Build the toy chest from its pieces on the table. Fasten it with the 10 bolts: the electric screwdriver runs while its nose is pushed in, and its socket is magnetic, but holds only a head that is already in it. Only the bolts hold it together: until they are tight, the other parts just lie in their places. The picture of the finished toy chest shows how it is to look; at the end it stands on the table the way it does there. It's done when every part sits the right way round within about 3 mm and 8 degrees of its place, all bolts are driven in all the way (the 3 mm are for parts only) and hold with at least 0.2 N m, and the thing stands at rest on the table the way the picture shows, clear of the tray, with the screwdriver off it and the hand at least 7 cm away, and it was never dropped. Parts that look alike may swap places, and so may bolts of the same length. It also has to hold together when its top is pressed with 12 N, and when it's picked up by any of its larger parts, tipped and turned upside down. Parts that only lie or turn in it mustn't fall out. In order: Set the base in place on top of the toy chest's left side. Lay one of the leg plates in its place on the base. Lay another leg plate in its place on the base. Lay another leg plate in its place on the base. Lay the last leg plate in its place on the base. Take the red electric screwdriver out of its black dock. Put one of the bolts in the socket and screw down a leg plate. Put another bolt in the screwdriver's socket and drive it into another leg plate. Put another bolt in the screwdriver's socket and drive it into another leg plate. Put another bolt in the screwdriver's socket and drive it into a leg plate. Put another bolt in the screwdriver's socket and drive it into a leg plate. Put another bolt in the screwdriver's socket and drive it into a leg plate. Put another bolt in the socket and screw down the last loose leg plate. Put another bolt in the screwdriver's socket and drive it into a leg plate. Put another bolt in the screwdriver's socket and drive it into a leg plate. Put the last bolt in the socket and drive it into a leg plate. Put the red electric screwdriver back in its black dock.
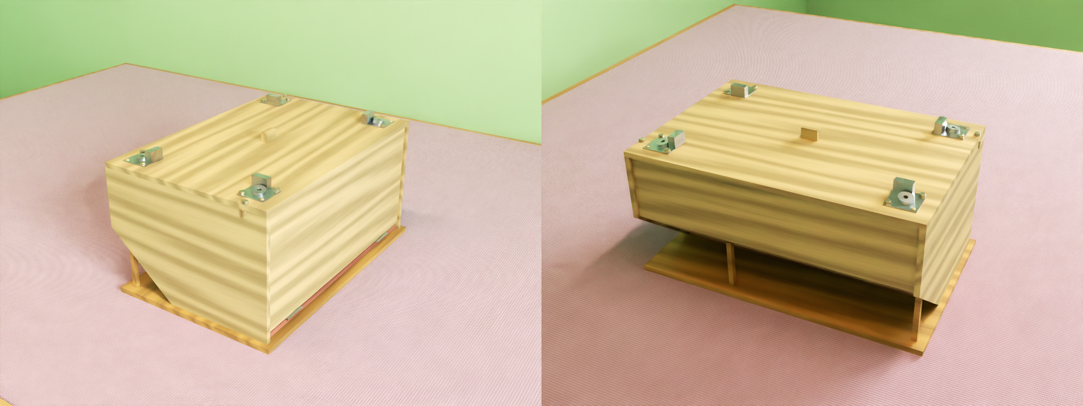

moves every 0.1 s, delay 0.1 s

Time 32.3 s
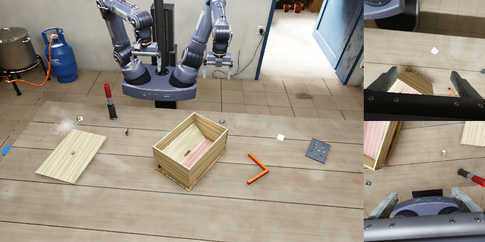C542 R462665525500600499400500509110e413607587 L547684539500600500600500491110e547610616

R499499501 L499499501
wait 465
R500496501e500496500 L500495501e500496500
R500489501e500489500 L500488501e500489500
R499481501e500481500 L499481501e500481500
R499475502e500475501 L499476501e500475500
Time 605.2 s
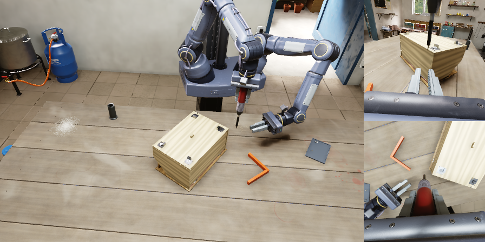C542 R565673477500600500403500525032e538584544 L588719481405519474474500596014e663638525

R462498497501499500500 L532511506502500479500
R475501498 L543514507502500473500e485461509
R486505500500500500500 L548516507503501470503
R494507501 L551516507503501469500
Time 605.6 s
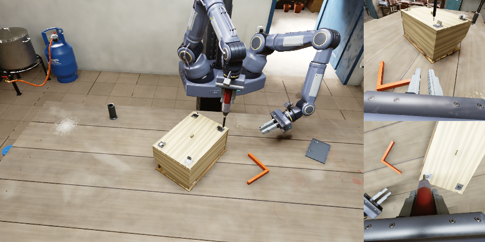C542 R551674476500600501403500525032e529583544 L603724483416548475474506597014e661626528

R498507501e506501497 L553516507503501468500
R500505501 L554516508504502468495
L554515508505502468500
L555514508505502468500
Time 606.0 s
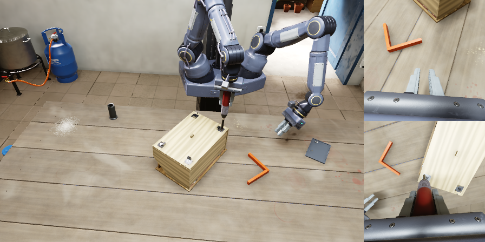C542 R551677476500600500403500525032e530583543 L625731486446582480481510598017e651613531

L553513509504502469504
L555513509505502469500
L557513509505502468500
L556512508506503468500
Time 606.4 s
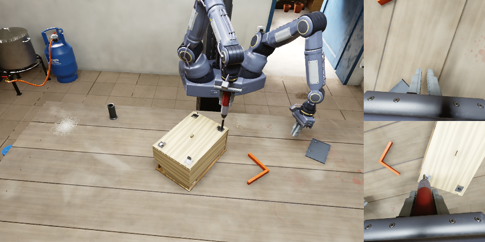C542 R551677476500600500403500525032e530583543 L649736490485598488488511599011e639609528

R499498501 L555511509506503468500
L555509509507502468500
L556508510507502468503
L546507507506502473500
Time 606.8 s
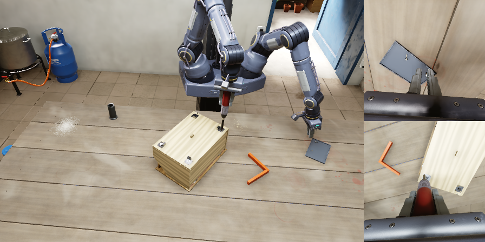C542 R551677476500600500403500525032e530583543 L672741493529596497495505600011e620617517

L535508506505502479500
L521509504503502487500
L509510503501501494503
L503508502500500498496
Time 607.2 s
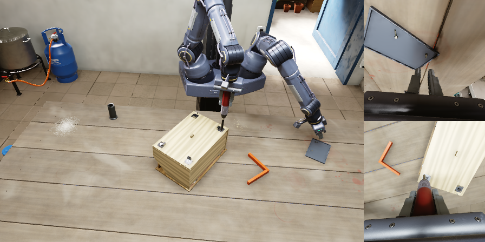C542 R550677476500600500403500525032e530583543 L685744495552585501498500600014e606633509

L500503501500500499500
L499500501
L499499501500500500506
hold
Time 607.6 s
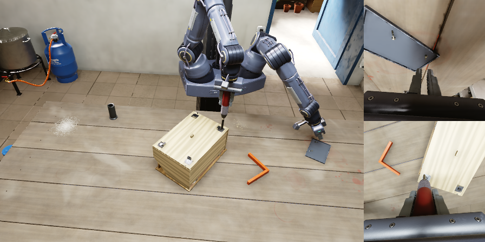C542 R550677476500600500403500525032e530583543 L685746495553585501498500600010e605636509

hold
hold
hold
hold
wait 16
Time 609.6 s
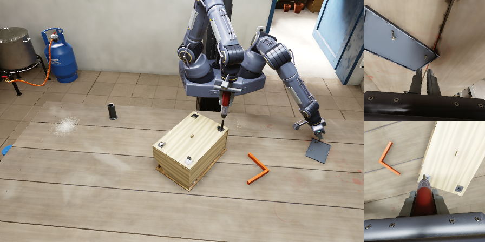C542 R550677476500600500403500525032e530583543 L685746495553585501498500600010e605636509

hold
hold
hold
hold
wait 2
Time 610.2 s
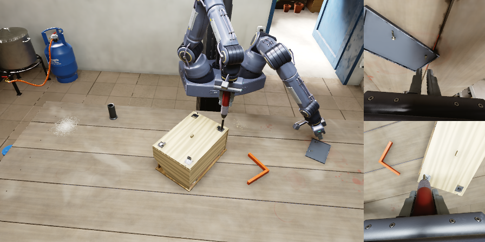C542 R550677476500600500403500525032e530583543 L685746495553585501498500600010e605636509

hold
hold
hold
hold
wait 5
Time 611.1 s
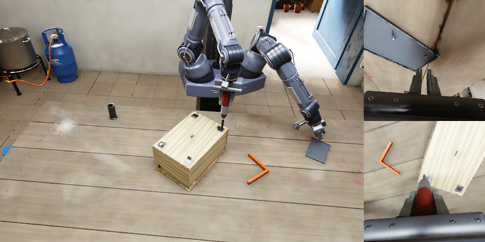C542 R550677476500600500403500525032e530583543 L685746495553585501498500600010e605636509

hold
hold
hold
hold
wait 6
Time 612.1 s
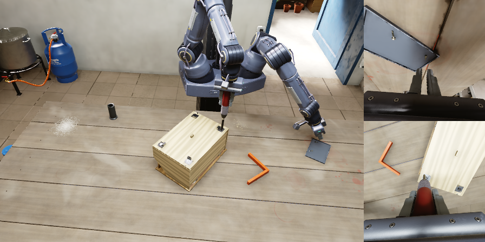C542 R550677476500600500403500525032e530583543 L685746495553585501498500600010e605636509

hold
hold
hold
hold
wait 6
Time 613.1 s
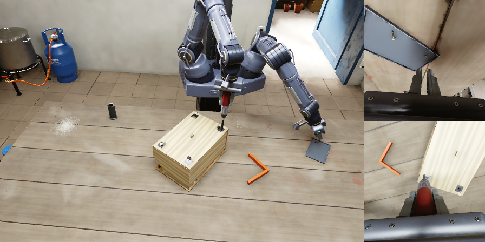C542 R550677476500600500403500525032e530583543 L685746495553585501498500600010e605636509

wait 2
R500499501 L500503501
R500500501 L500508501
R500501501 L500512501
R500501501 L500514502500501500500
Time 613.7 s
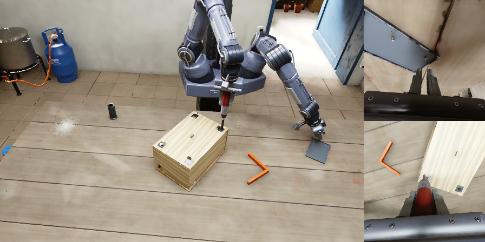C542 R551677476500600500403500525032e530583543 L685747495553585501498500600010e606637508

R500501501 L500513502
R500501502 L500509501
R499501501 L500506501
R499500500 L500504501500500500503
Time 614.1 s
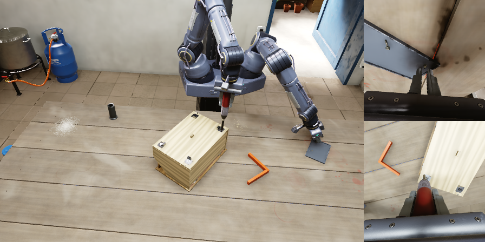C542 R551678476500600500403500525032e531583542 L685753495553585501499500600010e607641507

R500499500 L500502500500500500503
R501498501 L499500500500500500503
R501498502 L499499501499500500503
R501498503 L500500501499500500495
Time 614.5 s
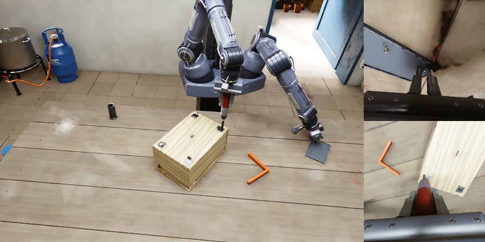C542 R551678476500600501403500525032e531583542 L685754495553585501499500600012e607643507

R499498503
hold
R498499501
R498499500
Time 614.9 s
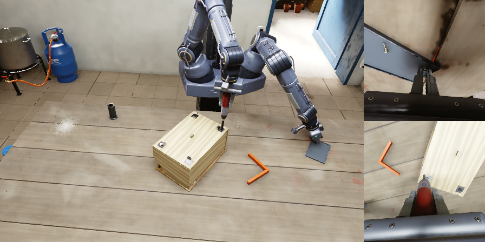C542 R551678476500600500403500525032e531583543 L685754495553585500499500600005e607643507

R499498499
hold
R501498500
R501499502
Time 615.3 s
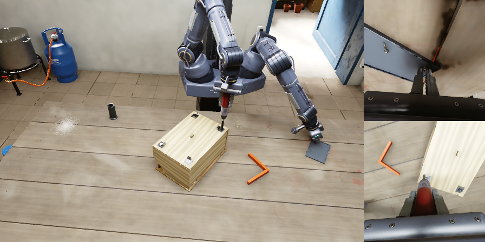C542 R550678476501600501403501525032e531583542 L685754495553585500499500600005e607643507

hold
hold
hold
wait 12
R499500501 L499500501500500503500
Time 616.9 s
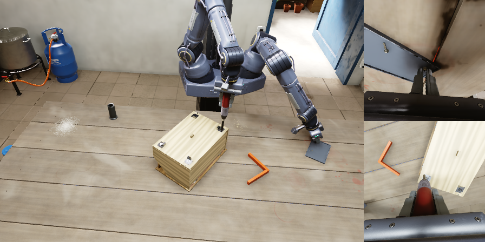C542 R551679476500600500403500525032e531583542 L686754495553585500499500600005e607643507

R499501501 L498501500500500509500
R500502501 L497501500500500514500
R500503502 L497501500500500515500
L498501500500500515500
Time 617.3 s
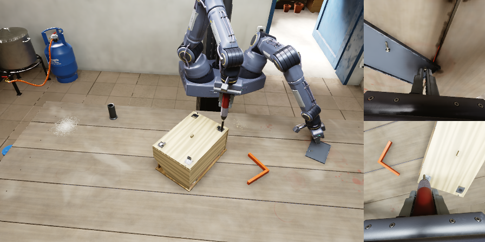C542 R551679476501600500403500525032e531583542 L685754495543590501499500600005e617637508

R499501501 L498502499500500516500
L498502499500500516500
L498502499500500515500
L497502499500500515500
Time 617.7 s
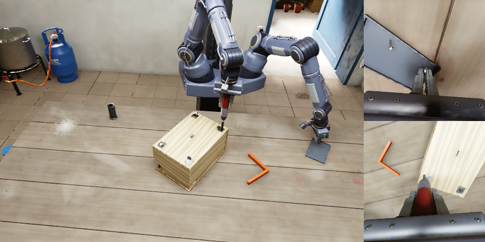C542 R551680476500600500403500525032e531583542 L685755495522598501499499600004e635630513

R499502501 L497502500499500515500
L498501500499500512500
hold
hold
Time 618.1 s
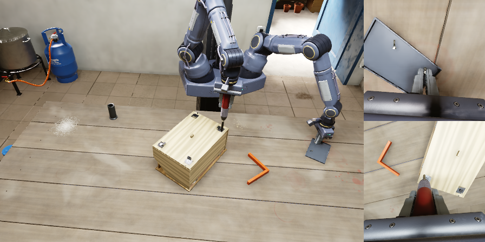C542 R551680476500600500403500525032e531583542 L684755494501600500499500600005e649630519

L501500501
R499502501 L502500501
hold
L501500501500500500495
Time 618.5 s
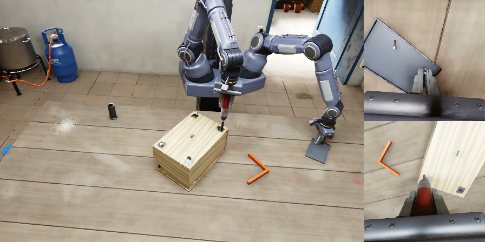C542 R551680476500600500403500525032e531583542 L684755494500600500499500600005e650630519

R499502501 L501500501
hold
hold
hold
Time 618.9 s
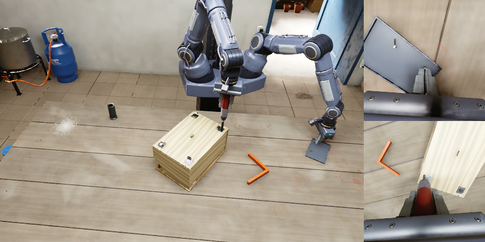C542 R551680476500600500403500525032e531584541 L684755494500600500499500600002e650631519

R499502501
hold
R499503501
L499497501
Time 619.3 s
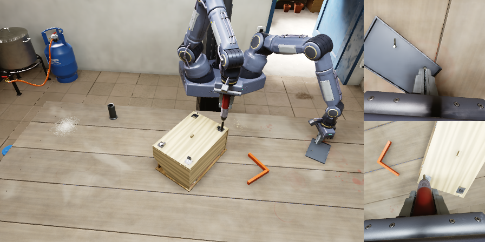C542 R551680476500600500403500525032e532584541 L685755494500600500499500600002e650630519

L499491501
L495484500500500501500
L487478499499499504500
L474477497498498509500e497481508
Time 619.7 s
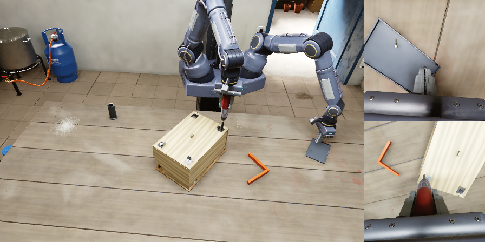C542 R551681476500600500403500525032e532584541 L684752494499600500499500600002e649628520

R499503501 L458481495496497515500
L447484493495497519500
L444485494495497520500
L444485493496497520500
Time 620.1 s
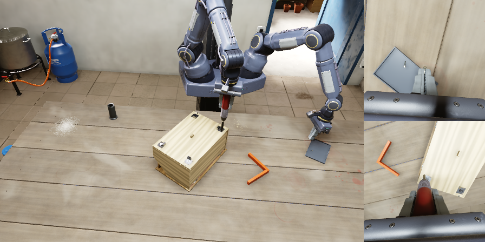C542 R551681476500600500403500525032e532584541 L669744492481598495495504600002e650620525

L443485492496496521500
R499503501 L444485491496496521500
L445484492497497521500
R499503501 L444484492497497521500
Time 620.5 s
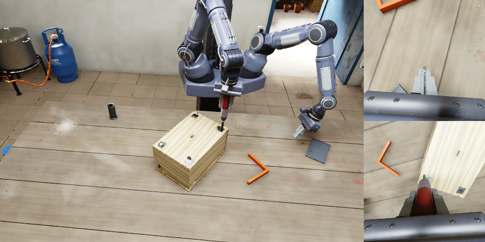C542 R551681476500600500403500525032e532584541 L645739488455588487488508599002e654618529

L445484492497497521500
L445483493497497521500e508510499
L446483493497497521500
R498503502 L445482493497497521500
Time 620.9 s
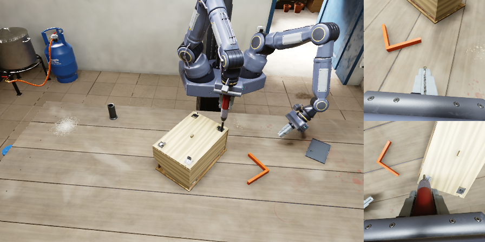C542 R551681476500600501403500525032e532584541 L623732485431570482482507598002e658620530

L446482493497498521500
R499503501 L447482493498498521500
L448483493498498520500
R499503501 L449484494498498520500
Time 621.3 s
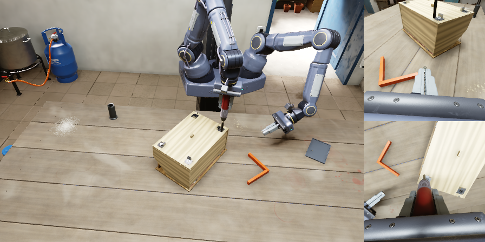C542 R551681476500600500403500525032e532584541 L600725481414546477476505597002e661627528

L452484495498499519500
L461486496498499515500
R499503501 L473490497499499511500
L486495499500500506500
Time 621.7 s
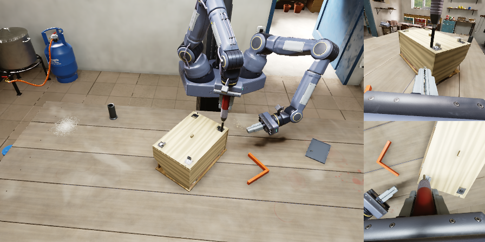C542 R551682476500600500403500525032e532584541 L580718478406521474474501597002e662638524

R499503502
hold
R499503501
R499503501
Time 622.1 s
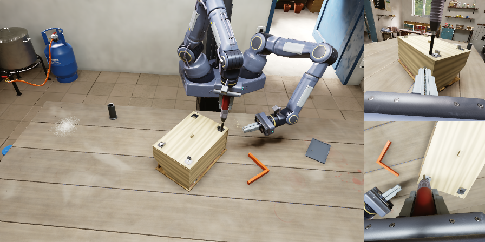C542 R551682476500600500403500525032e532584541 L577717478405516474474499597002e662641523

hold
hold
L499499501
R499503501
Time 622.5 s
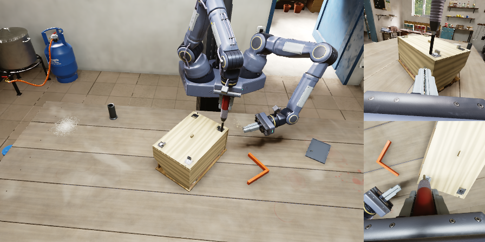C542 R551682476500600500403500524032e532584541 L577717478405516474474499597002e662641523

hold
hold
hold
hold
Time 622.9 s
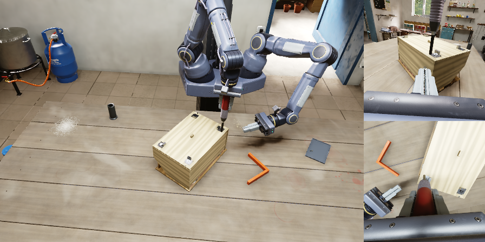C542 R551682476500600500403500525032e532584541 L577717478405516474474499597002e662641523

hold
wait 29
R499501502
R499497502
R500490502
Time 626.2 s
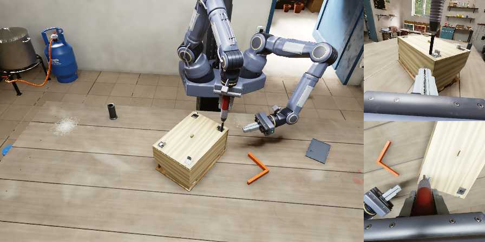C542 R551682476500600500403500525032e532584541 L577717478405516474474499597002e662641523

R504483502
R512477503
R524476503
R534479504
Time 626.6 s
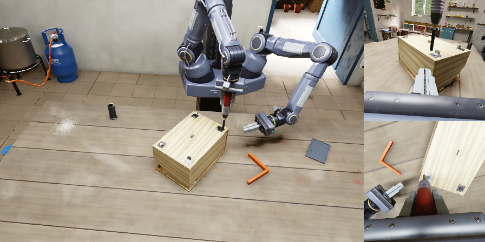C542 R553676476500600500403500525032e531583543 L577717478405516474474499597002e662641523

R541481504
R540484504
R536487503
R529491503
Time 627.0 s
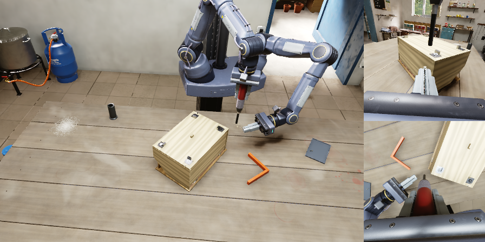C542 R569668477500600500403500525032e537584545 L577717478405516474474499597002e662641523

R516498502e513505500
R505503502
R499503501
hold
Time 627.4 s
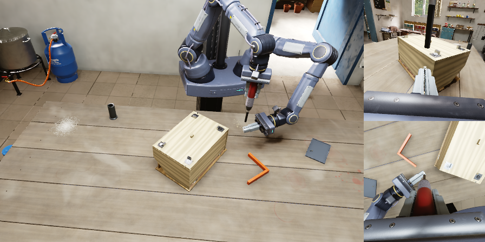C542 R577667478500600500403500525032e542586545 L577717478405516474474499597002e662641523

R499499501
hold
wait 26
R499502501
R499506502
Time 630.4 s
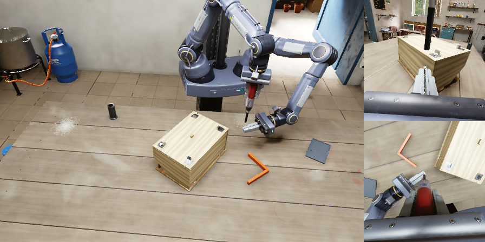C542 R577668478501600500403500525032e543586545 L577717478405516474474499597002e662641523

R499511502
R499514501
R499513501
R499509501
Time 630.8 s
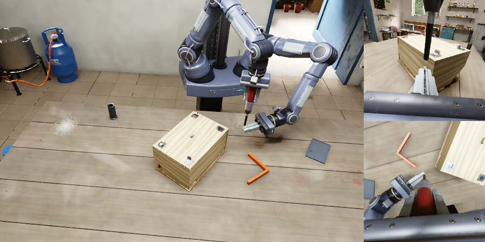C542 R577674478500600500403500525032e544586544 L577717478405516474474499597002e662641523

R500505501
R500503501
R499501502
hold
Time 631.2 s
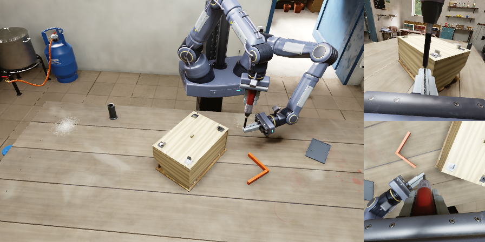C542 R577676478500600500403500525032e544587543 L577717478405516474474499597002e662641523

hold
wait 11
R499499500
R499500500
R499502501
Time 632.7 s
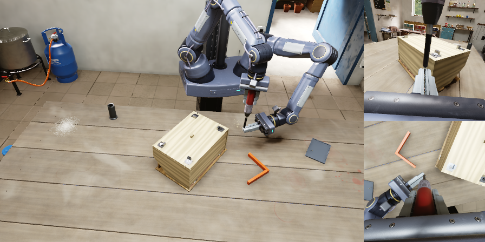C542 R577677478500600500403500525032e544587543 L577717478405516474474499597002e662641523

R499503502
R499503501
R499504501
R499505501
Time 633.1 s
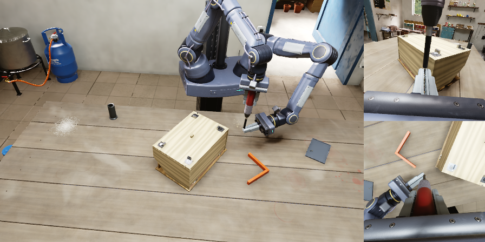C542 R577678478501600500403501525032e545587543 L577718478405517474474499596002e662641523

R499505501 L499497501499500501500
R499504501 L499496501
hold
hold
